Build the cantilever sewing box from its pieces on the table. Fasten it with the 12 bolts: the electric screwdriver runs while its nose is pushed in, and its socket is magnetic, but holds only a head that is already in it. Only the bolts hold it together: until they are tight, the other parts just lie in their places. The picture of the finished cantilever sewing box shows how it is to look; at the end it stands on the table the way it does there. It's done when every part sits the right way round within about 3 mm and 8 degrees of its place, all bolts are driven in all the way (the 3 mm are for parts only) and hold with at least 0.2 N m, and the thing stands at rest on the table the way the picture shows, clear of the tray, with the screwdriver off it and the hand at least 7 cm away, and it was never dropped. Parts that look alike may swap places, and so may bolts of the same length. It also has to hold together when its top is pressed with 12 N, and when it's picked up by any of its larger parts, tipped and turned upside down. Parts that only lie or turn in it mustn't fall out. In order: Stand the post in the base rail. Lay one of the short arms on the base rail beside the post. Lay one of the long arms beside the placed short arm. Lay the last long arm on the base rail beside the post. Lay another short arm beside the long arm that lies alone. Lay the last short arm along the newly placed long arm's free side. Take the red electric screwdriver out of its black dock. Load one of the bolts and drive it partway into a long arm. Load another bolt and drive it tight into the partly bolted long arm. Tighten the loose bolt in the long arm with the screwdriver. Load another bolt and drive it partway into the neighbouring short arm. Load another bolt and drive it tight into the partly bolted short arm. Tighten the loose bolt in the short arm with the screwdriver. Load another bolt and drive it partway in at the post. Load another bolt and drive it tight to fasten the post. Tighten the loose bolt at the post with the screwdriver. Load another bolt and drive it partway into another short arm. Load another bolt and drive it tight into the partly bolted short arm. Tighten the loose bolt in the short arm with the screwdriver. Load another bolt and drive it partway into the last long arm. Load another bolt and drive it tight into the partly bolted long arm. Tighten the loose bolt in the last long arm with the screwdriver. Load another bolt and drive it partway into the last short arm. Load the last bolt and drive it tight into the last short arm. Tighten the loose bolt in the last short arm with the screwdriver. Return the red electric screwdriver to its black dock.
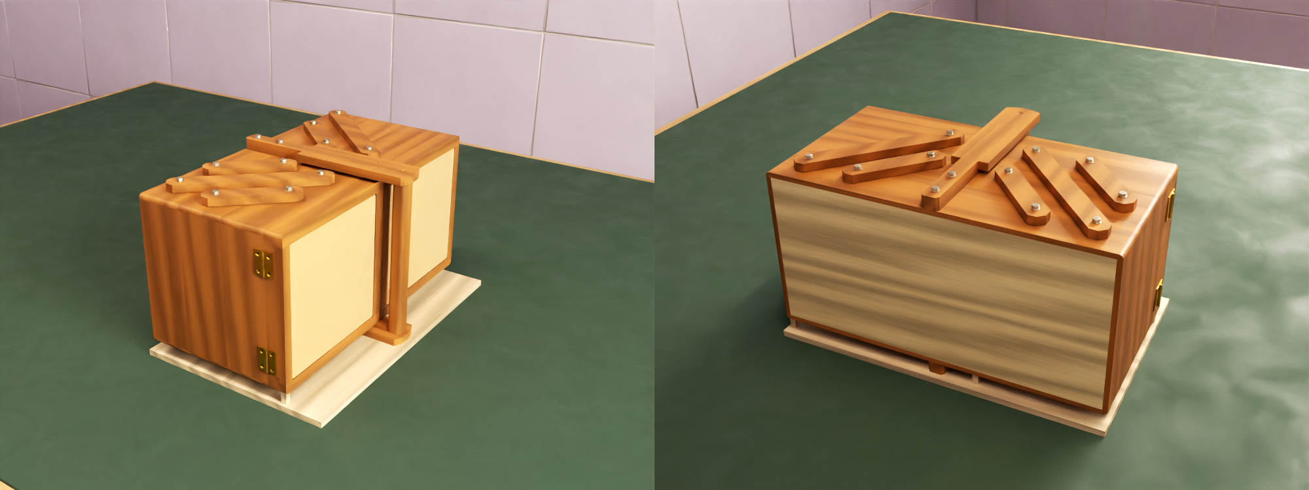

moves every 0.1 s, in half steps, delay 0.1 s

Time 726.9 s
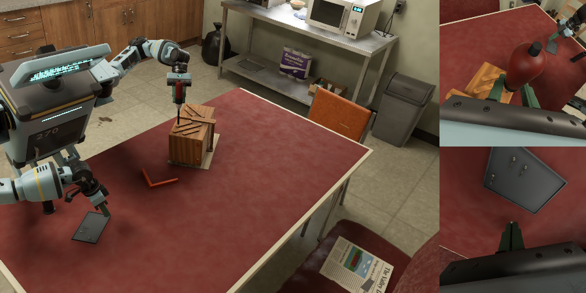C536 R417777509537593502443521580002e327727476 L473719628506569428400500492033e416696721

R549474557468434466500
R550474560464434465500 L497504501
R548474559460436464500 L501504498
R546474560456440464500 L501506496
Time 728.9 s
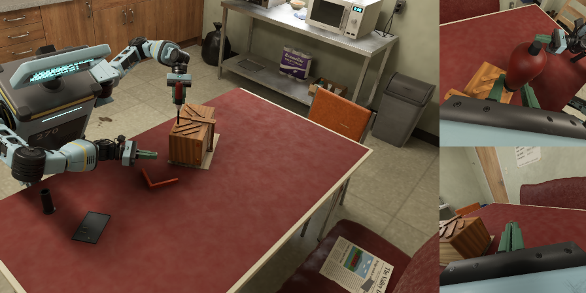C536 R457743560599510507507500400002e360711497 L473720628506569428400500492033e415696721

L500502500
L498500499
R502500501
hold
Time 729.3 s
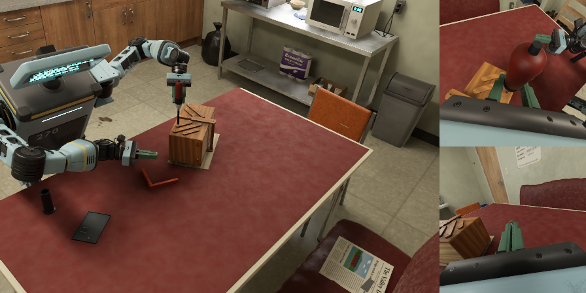C536 R457743559599510507507500400002e360711497 L472719628506569428400500492033e415696721

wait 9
L500502500
L500500500
hold
L499502502
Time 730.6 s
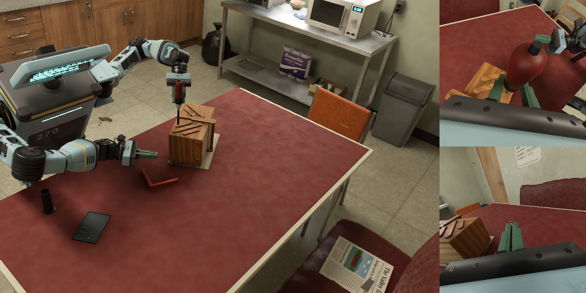C536 R457743560599510507507500400002e360711497 L472719628506569428400500492033e415696721

hold
hold
L499502497
L501502498
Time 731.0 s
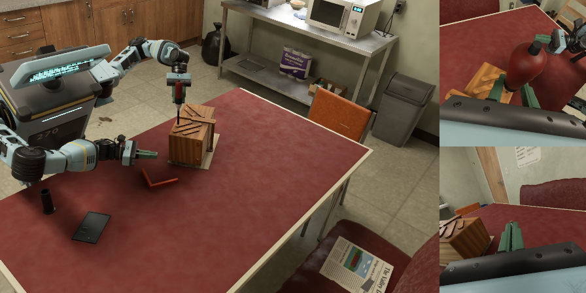C536 R457743560599510507507500400002e360711497 L472719628506569427400500493033e415696721

L501502498
L503502499
L502502501
L501502503
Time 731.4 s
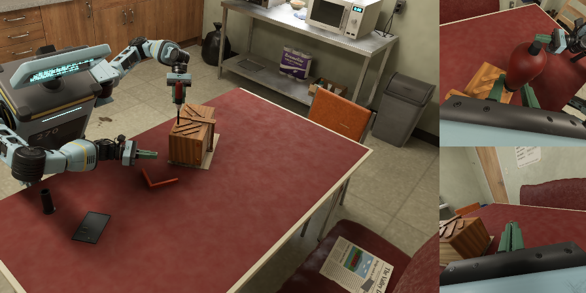C536 R457743560599510507507500400002e360711497 L473719628505569428400500493033e416696720

L499502504
hold
L497502503
hold
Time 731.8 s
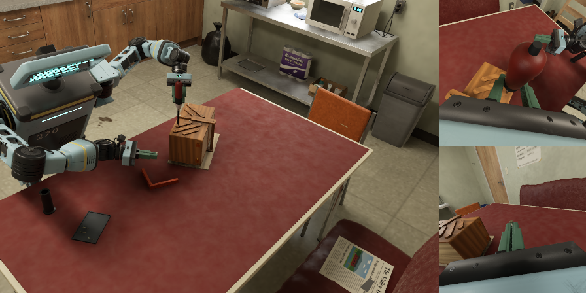C536 R457743560599510507507500400002e360711497 L472719628506568427400500493033e415696721

hold
L501502503
L502502501
L503502499
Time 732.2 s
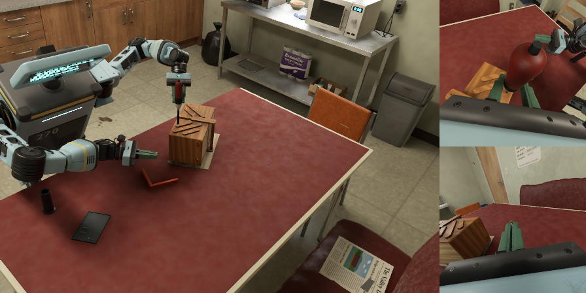C536 R457743559599510507507500400002e360711497 L472719628506568427400501493033e415696721

L503502497
L501502496
hold
L499502497
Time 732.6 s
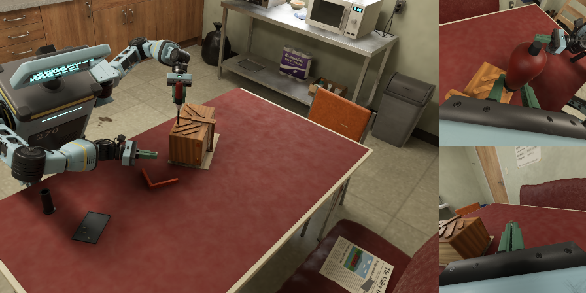C536 R457743560599510506507500400002e360711497 L473719628505569428400500493033e416696720

hold
L498500499
hold
L497502501
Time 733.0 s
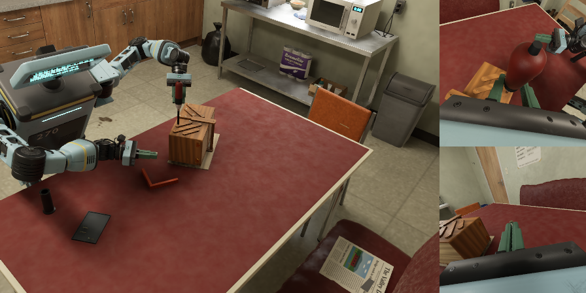C536 R457743560599510507507500400002e360711497 L472719628506569428400500493033e416696720

L497502503
L499502504
hold
L501504498
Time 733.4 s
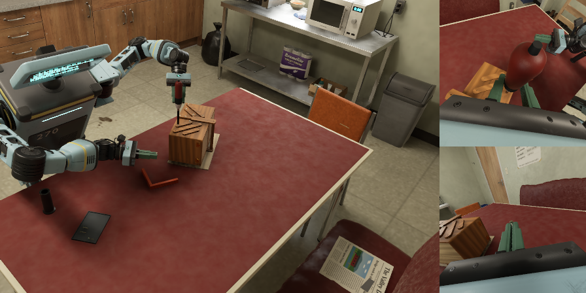C536 R457743560599510507507500400002e360711497 L472719628506569427400501493033e415696721

hold
L501506498
L500508500
L500508500
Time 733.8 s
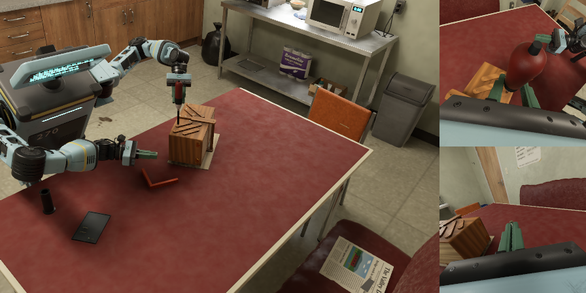C536 R457743560599510507507500400002e360711497 L472719628506569428400500492033e415696721

L500508500
hold
hold
L501506498
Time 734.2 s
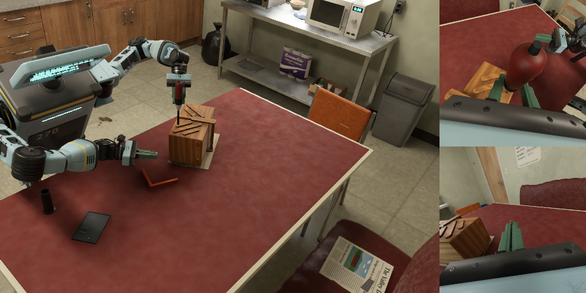C536 R457743560599510507507500400002e360711497 L472720628506569428400500492033e415696721

hold
hold
hold
L500506500
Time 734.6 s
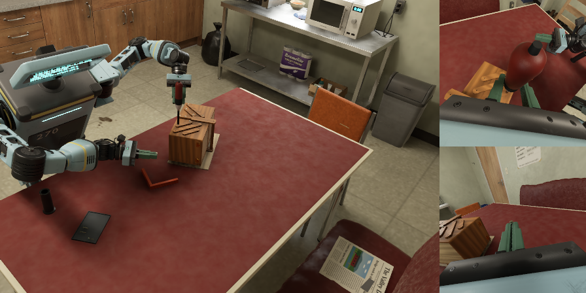C536 R457743560599510507507500400002e360711497 L472720628506569428400500492033e415696721

L500508500
hold
hold
hold
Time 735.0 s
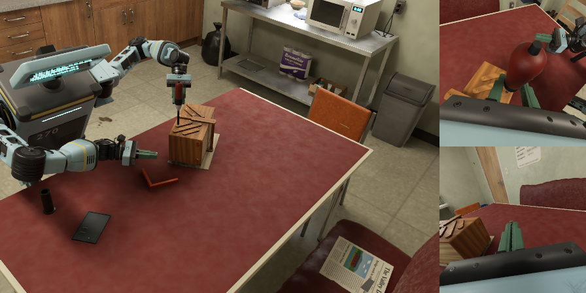C536 R457743560599510507507500400002e360711497 L472720628506569428400500492033e415696721

L501504498
L500500500
L500500500
hold
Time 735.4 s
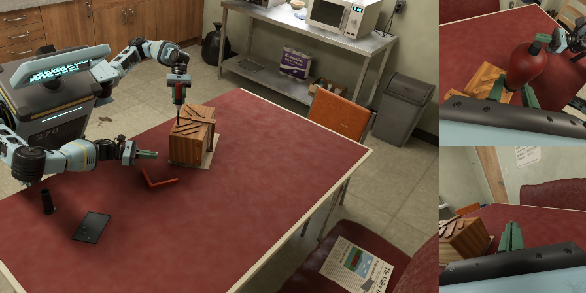C536 R457743560599510507507500400002e360711497 L472720628506569428400500493033e415696721

L500502500
hold
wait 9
L499506497
L499508497
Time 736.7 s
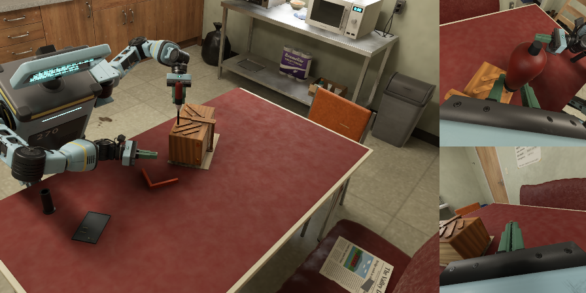C536 R457743560599510507507500400002e360711497 L472720628506569428400500493033e415696721

L501508498
L501508498
hold
hold
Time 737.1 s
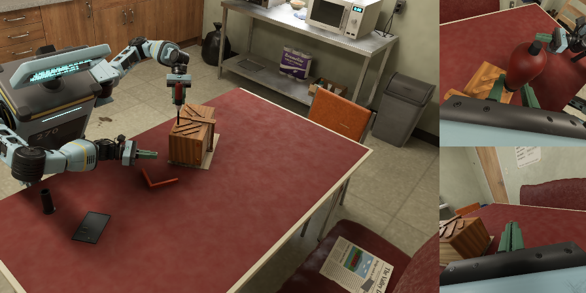C536 R457743560599510507507500400002e360711497 L472720628506569428400500492033e415696721

hold
hold
L499506497
hold
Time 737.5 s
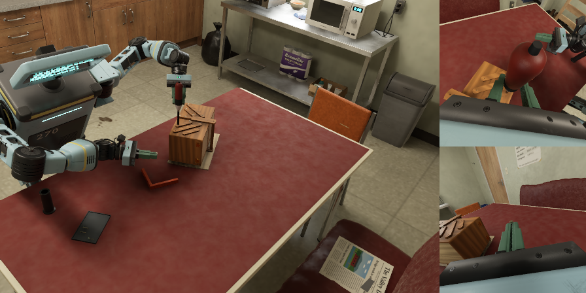C536 R457743560599510507507500400002e360711497 L472720628506569428400500492033e415696721

hold
L501506498
hold
L501506498
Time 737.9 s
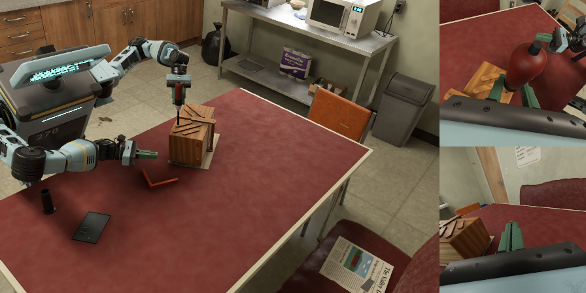C536 R457743560599510507507500400002e360711497 L472721628506569428400501492033e415696721

hold
L501506498
hold
hold
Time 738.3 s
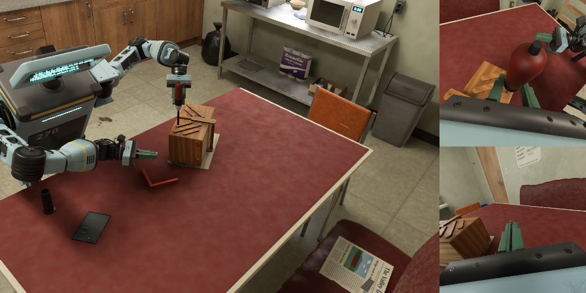C536 R457743560599510507507500400002e360711497 L472721628506569428400500492033e415696721

L501506498
L500506500
hold
hold
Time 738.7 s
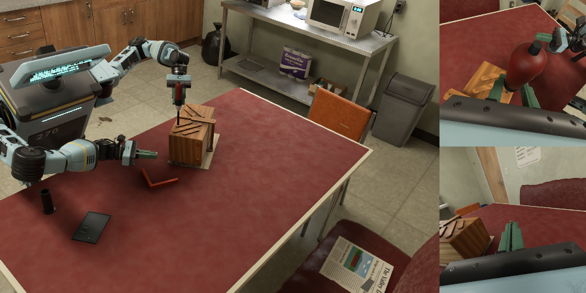C536 R457743560599510507507500400002e360711497 L472721628506569428400500493033e415696721

L501506498
hold
hold
hold
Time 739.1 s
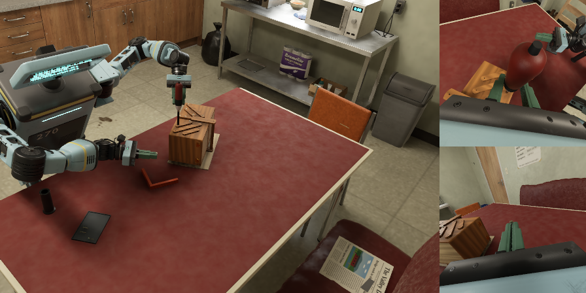C536 R457743560599510507507500400002e360711497 L472721628506569428400500493033e415696721

L501506498
L501508498
hold
hold
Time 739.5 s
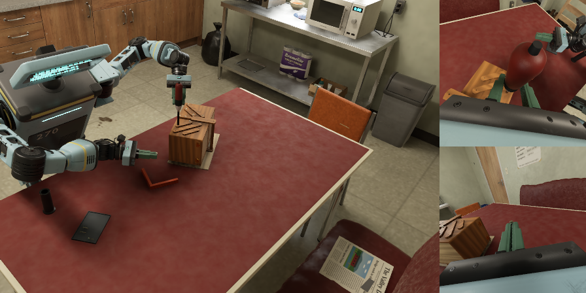C536 R457743560599510507507500400002e360711497 L472721628506569428400500493033e415696721

hold
hold
hold
hold
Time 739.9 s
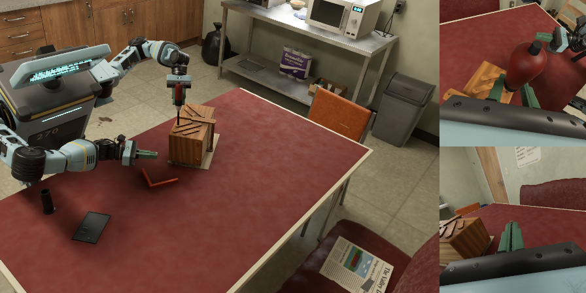C536 R457743560599510507507500400002e360711497 L472721628506569428400500493033e415696721

hold
L500504500
hold
L500506500
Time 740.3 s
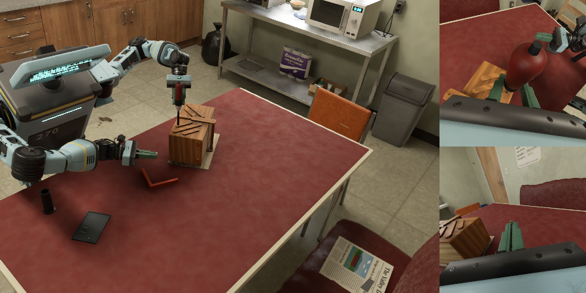C536 R457743560599510507507500400002e360711497 L472721628506569428400500493033e415696721

hold
L501506498
hold
hold
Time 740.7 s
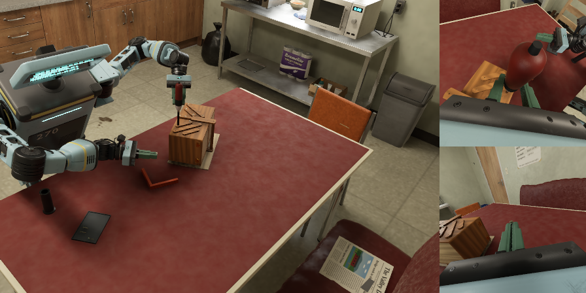C536 R457743560599510507507500400002e360711497 L472721628506569428400500492033e415696721

hold
L500508500
L501508498
hold
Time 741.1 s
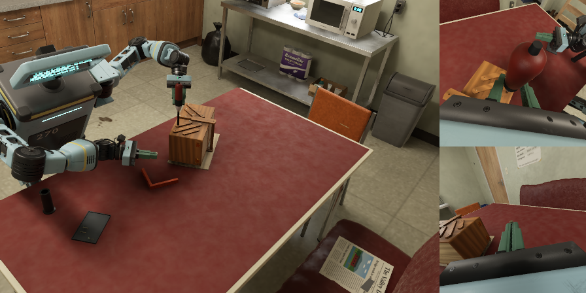C536 R457743560599510507507500400002e360711497 L472721628506569428400500492033e415696721

hold
hold
hold
hold
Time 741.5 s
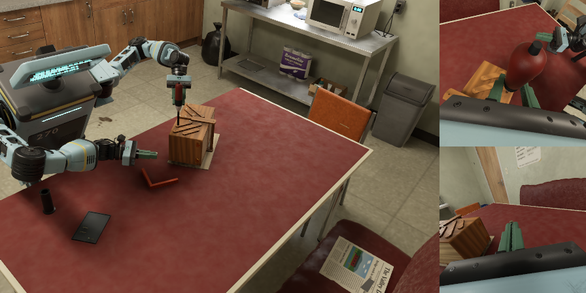C536 R457743560599510507507500400002e360711497 L472721628506569428400500492033e415696721

hold
hold
hold
hold
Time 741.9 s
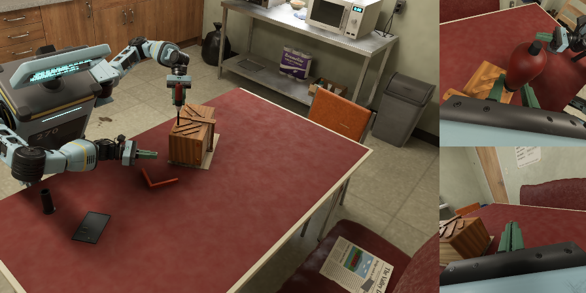C536 R457743560599510507507500400002e360711497 L472721628506569428400500492033e415696721

hold
hold
hold
hold
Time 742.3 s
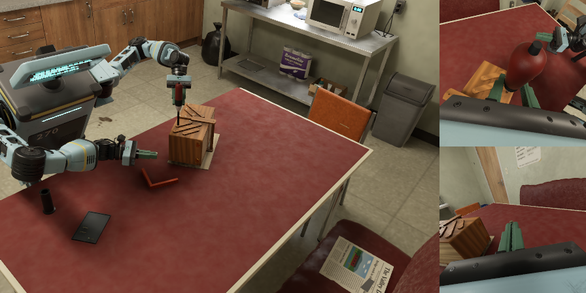C536 R457743560599510507507500400002e360711497 L472721628506569428400500492033e415696721

hold
hold
hold
L501500498
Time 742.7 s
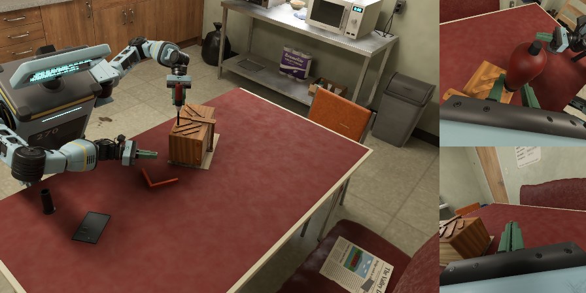C536 R457743560599510507507500400002e360711497 L472721628506569428400500492033e415696721

L501490496
L504478500
L509466504
L528462517
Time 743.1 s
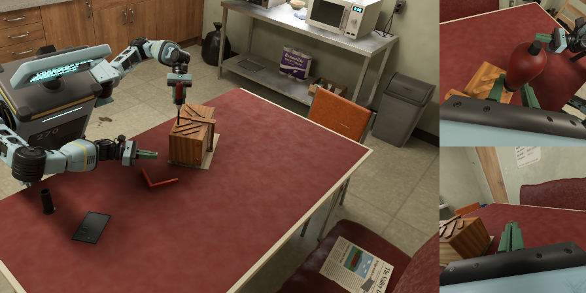C536 R457743559599510506507500400002e360711497 L473719628505570428400500493033e416696720

L550474532
L556492534
L545508528
L527516519
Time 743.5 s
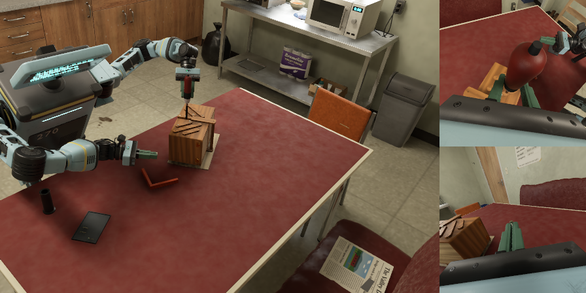C536 R457743560599510507507500400002e360711497 L483715634505569428400500493033e421697719

L513514511
L504510506
L501506503
L500504500
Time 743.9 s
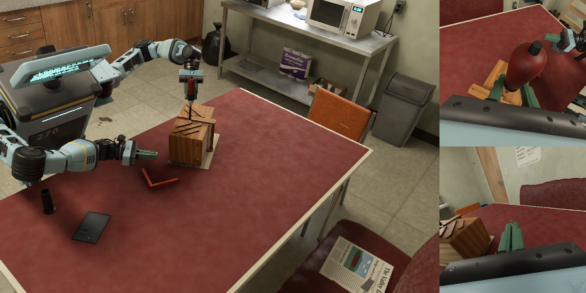C536 R457743560599510507507500400002e360711497 L486718636505569428400500493033e421698718

L500502500
L500502500
L500504500
L499506502
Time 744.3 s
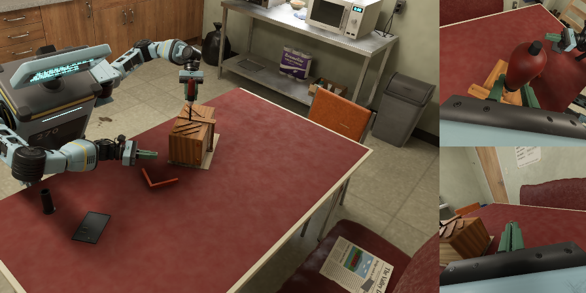C536 R457743560599510507507500400002e360711497 L486719636505569428400500493033e421698718

L499508502
L500508500
L503508499
L502508501
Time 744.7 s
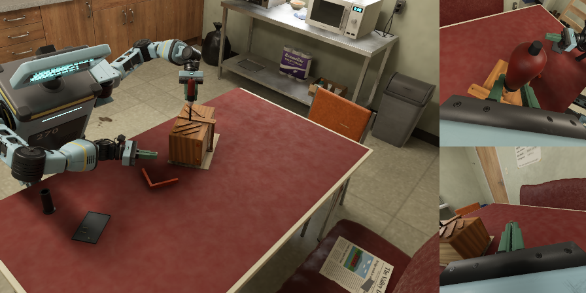C536 R457743560599510507507500400002e360711497 L486719636506569428400500493033e421698719

hold
L499506502
L498504499
hold
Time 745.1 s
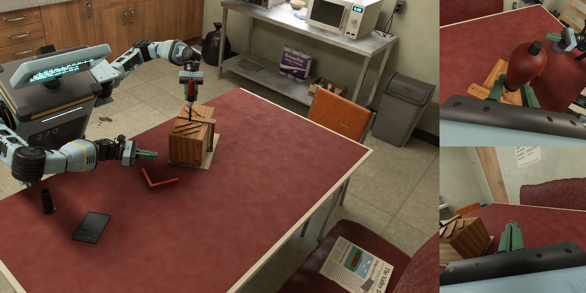C536 R457743560599510507507500400002e360711497 L486719636506569427400500493033e421698719

L501504498
L501508498
L500510500
L498510499
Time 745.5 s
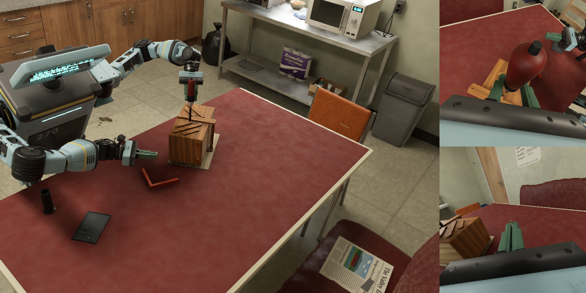C536 R457743560599510507507500400002e360711497 L486720636506569428400500493033e421698719

hold
L500508500
L500508500
hold
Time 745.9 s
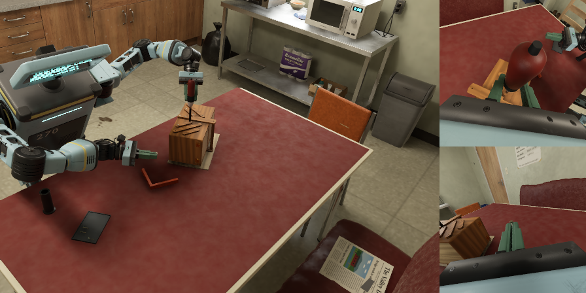C536 R457743560599510507507500400002e360711497 L486720636506569427400501492033e420698719

L498508499
hold
hold
hold
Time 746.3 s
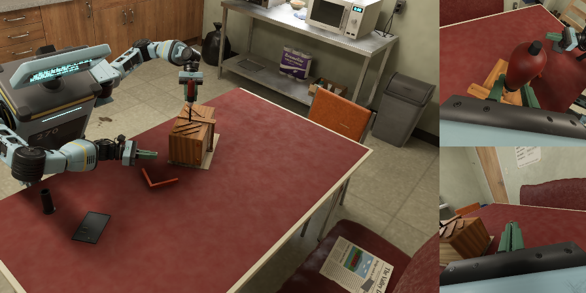C536 R457743560599510507507500400002e360711497 L486720636506569427400501492033e420698719

L501508498
hold
hold
L501510498
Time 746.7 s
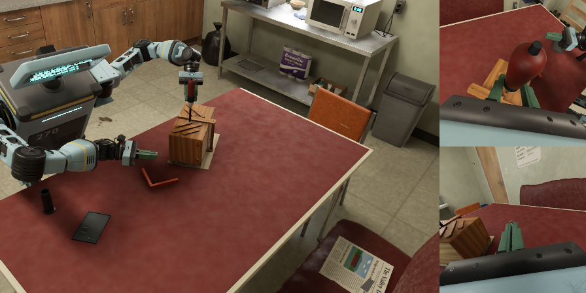C536 R457743560599510507507500400002e360711497 L486720636506569428400500492033e420698719

hold
hold
hold
hold
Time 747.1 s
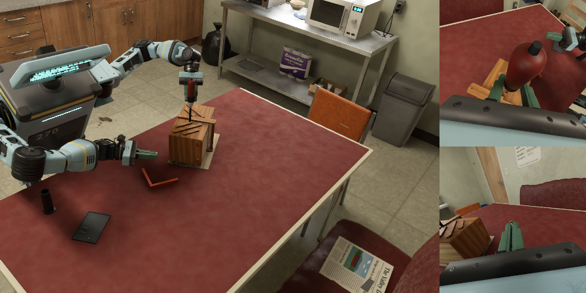C536 R457743560599510507507500400002e360711497 L486720636506569428400500492033e420698719

hold
hold
L500508500
hold
